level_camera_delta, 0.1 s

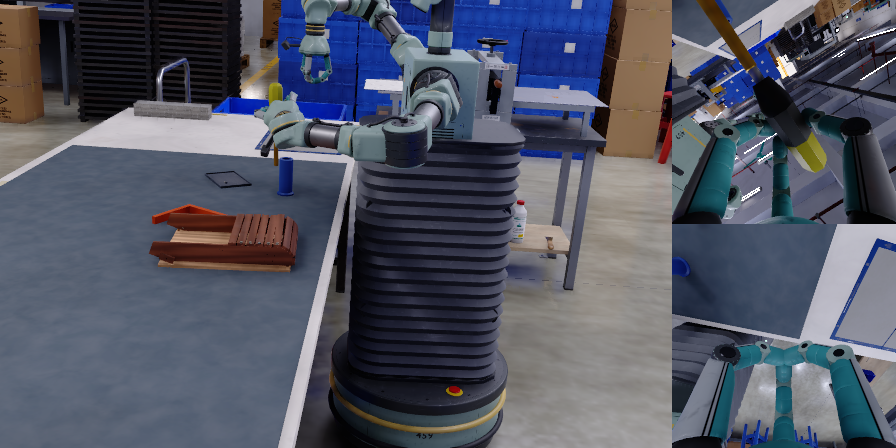R -54 381 2415, 0 100 0, 37 0 93, 0, tips 0 -5 132, 5 3 132, -6 3 131. L -124 374 1921, -16 0 99, -99 1 -16, 26, tips 0 30 147, 9 -13 142, -12 -13 141. Base. Camera 652, 2 33 94, 100 -5 0

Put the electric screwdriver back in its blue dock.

R501500500500500500516t500516486i478487477m521488478 L501499500500500500486t500476490i491516492m506509495 B495444488
